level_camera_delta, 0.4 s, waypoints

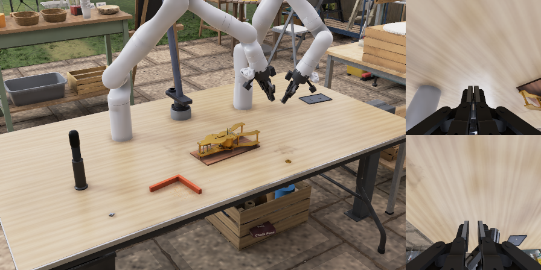R 286 697 1827, 38 91 15, -36 0 93, 13. L 371 746 1916, -45 89 9, -18 0 -98, 2. Camera 876, 0 44 90, 100 1 0

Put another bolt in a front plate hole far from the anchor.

R500500500500500500500 L471487442499449519498
